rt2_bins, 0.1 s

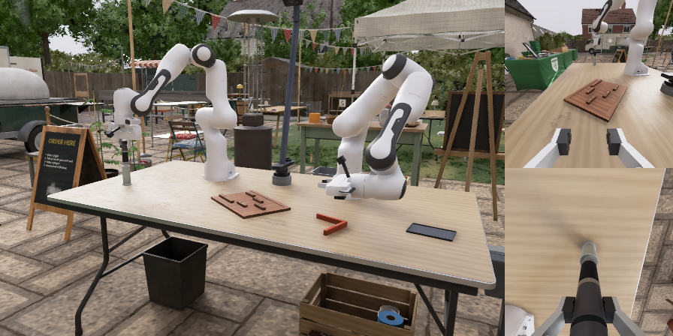R 379 -707 205, 3 0 -100, -1 -100 0, 29. L 449 351 147, 1 -100 -4, -100 -1 0, 40. Camera 1811 738 511, -87 -44 -21, -45 89 0

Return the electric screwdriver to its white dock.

0 128 128 128 128 128 128 76 128 128 128 128 128 128 129
